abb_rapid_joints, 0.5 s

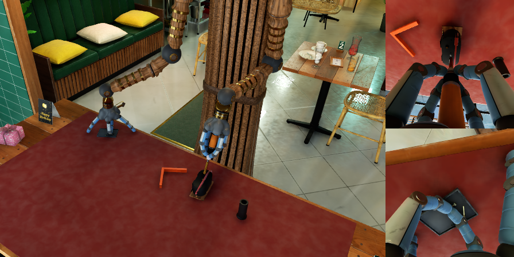R joints 46 3 -4 65 0 -68 -79, 404 -541 5, 0 0 -100, 81 59 0, 0, tips 0 -8 162, 135 0 167, 0 8 162, -133 0 167. L joints 4 -23 -13 115 -7 -69 -27, 465 156 206, 39 -2 -92, -75 57 -34, 24, tips 0 25 178, 21 1 177, -1 -19 178, -22 -3 177. Torso joints 703. Base. Camera 1623 720 1267, -70 -40 -58, -52 85 4
T_ROB_R: MoveAbsJ [46.0,3.5,-3.5,65.4,0.0,-68.5,-78.9], vmax, fine, tool0;
T_ROB_R: g_MoveTo 0.0;
T_ROB_R: Set_thumb [0.0,-7.9,162.2];
T_ROB_R: Set_index [135.0,-0.1,166.5];
T_ROB_R: Set_middle [-0.3,7.5,162.3];
T_ROB_R: Set_ring [-133.1,0.0,167.5];
T_ROB_L: MoveAbsJ [3.6,-23.1,-12.5,114.6,-6.9,-68.7,-26.5], vmax, fine, tool0;
T_ROB_L: g_MoveTo 24.4;
T_ROB_L: Set_thumb [0.0,25.2,178.4];
T_ROB_L: Set_index [21.2,0.7,177.5];
T_ROB_L: Set_middle [-0.7,-18.9,177.5];
T_ROB_L: Set_ring [-21.9,-2.7,177.4];
Set_torso [702.5];
Set_base [0.0,0.0,0.0];

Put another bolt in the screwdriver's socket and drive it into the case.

T_ROB_R: MoveAbsJ [45.9,2.3,-3.4,69.5,-0.1,-71.4,-78.9], vmax, fine, tool0;
T_ROB_R: Set_thumb [0.0,-7.2,161.7];
T_ROB_R: Set_index [136.0,-0.1,165.5];
T_ROB_R: Set_middle [-0.3,6.7,162.0];
T_ROB_R: Set_ring [-136.3,0.0,165.1];
T_ROB_L: MoveAbsJ [3.6,-23.1,-12.6,114.7,-6.9,-68.9,-26.5], vmax, fine, tool0;
T_ROB_L: g_MoveTo 9.6;
T_ROB_L: Set_thumb [0.0,0.0,163.4];
T_ROB_L: Set_index [-12.8,0.7,153.5];
T_ROB_L: Set_middle [-0.5,16.1,151.6];
T_ROB_L: Set_ring [13.2,2.2,152.4];
Set_base [0.0,-0.2,0.0];
